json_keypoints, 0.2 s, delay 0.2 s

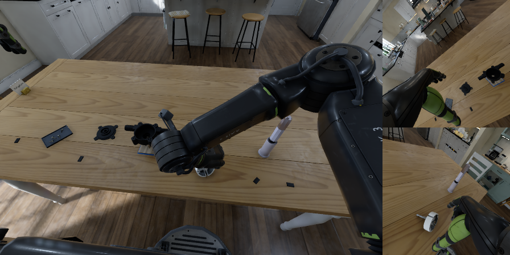R 345 -4 159, 16 9 -98, 49 -87 0, 67, tips 15 -9 124, 15 102 125, 6 44 74, -10 40 66, -21 39 60. L 366 445 445, 0 0 -100, -100 0 0, 96, tips 15 12 123, 21 -106 124, 4 -106 125, -13 -107 122, -28 -104 102. Base. Head 6 50. Camera 99 11 599, 64 6 -76, 10 -99 0
{"right": {"points": [325.1, -15.0, 277.3, 323.3, 34.0, 159.5, 365.8, -41.6, 159.3], "thumb": [15.2, -9.0, 124.0], "index": [15.5, 101.6, 124.8], "middle": [6.1, 43.7, 74.3], "ring": [-9.9, 40.2, 66.3], "little": [-21.5, 39.2, 59.8]}, "left": {"points": [366.4, 444.3, 565.3, 308.4, 444.5, 445.3, 424.4, 444.6, 445.3], "thumb": [15.0, 12.0, 123.1], "index": [21.1, -105.6, 124.2], "middle": [4.0, -106.2, 125.3], "ring": [-12.6, -106.9, 121.5], "little": [-28.2, -104.4, 102.2]}, "base": [0.0, 0.0, 0.000], "head": [0.102, 0.865]}

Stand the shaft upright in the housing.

{"right": {"points": [316.5, -42.0, 226.6, 331.8, 12.7, 112.3, 367.9, -66.1, 112.3], "thumb": [15.2, -8.3, 123.6], "index": [15.5, 101.7, 124.8], "middle": [6.1, 43.7, 73.8], "ring": [-10.0, 40.3, 65.9], "little": [-21.0, 38.5, 59.8]}, "left": {"points": [365.7, 445.0, 565.5, 307.8, 445.1, 445.4, 423.8, 445.2, 445.5]}}
